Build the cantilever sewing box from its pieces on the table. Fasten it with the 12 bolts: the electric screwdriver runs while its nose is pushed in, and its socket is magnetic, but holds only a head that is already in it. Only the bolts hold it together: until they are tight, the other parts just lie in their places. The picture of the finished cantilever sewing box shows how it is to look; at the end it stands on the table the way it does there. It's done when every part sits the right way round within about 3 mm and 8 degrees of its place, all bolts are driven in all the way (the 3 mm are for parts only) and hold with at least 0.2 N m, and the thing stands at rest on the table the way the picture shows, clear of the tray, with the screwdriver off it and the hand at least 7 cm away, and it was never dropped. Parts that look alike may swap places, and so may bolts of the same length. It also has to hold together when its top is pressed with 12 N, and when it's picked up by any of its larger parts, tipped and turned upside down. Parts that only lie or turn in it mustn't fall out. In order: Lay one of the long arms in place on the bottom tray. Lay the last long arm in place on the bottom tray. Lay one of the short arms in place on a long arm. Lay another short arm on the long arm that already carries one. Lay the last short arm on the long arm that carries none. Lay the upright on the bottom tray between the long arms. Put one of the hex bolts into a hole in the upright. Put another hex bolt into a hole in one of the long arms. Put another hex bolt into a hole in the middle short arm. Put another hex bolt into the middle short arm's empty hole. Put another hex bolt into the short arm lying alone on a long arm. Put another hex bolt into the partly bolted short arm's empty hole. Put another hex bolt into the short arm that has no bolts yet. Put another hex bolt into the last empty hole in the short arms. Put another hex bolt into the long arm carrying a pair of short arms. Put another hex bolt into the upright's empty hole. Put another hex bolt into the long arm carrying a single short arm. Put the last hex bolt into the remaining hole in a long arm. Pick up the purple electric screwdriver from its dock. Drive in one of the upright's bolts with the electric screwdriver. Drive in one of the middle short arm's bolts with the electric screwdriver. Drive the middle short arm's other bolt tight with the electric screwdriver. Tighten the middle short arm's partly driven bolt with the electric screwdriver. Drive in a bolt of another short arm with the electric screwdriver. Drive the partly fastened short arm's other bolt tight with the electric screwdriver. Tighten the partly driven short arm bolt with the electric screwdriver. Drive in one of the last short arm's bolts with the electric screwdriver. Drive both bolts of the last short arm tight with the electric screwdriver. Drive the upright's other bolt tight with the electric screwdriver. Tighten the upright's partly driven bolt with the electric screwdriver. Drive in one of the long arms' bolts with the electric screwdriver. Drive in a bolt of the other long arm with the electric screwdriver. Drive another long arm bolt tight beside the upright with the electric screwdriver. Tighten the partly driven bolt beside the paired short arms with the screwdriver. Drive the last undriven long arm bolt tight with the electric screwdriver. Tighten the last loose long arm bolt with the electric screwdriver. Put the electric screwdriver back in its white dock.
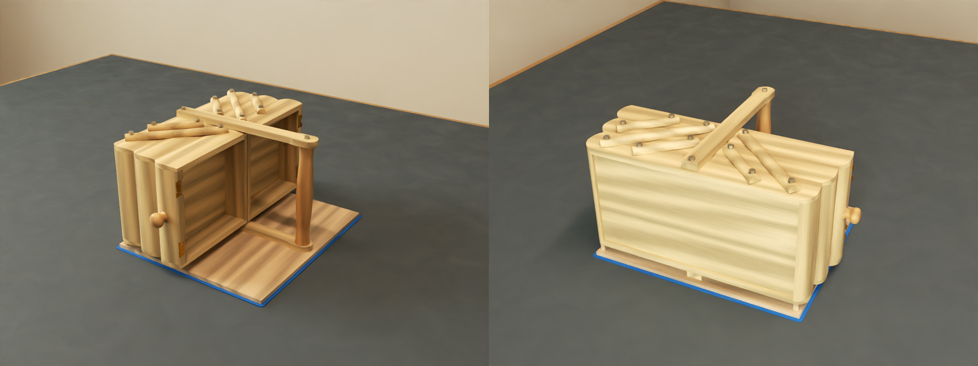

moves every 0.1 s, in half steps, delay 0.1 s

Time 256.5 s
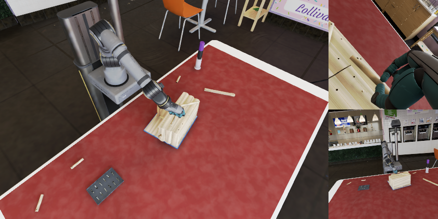C552 R523689389504599514595500470000t515530590i516548591m506537553e442610436

R500498498500454500500
R500500498500450500500t501503499i500498500
R502500499500446500500
R500500500500516500500
Rt500503499i500498499
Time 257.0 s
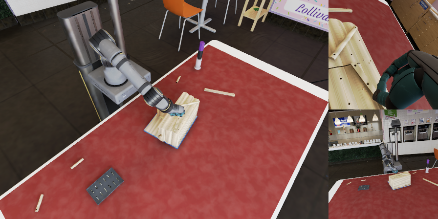C552 R523689389499599514600500506000t515534589i516544590m506537553e443617428

R496498501
hold
Ri500497499
hold
hold
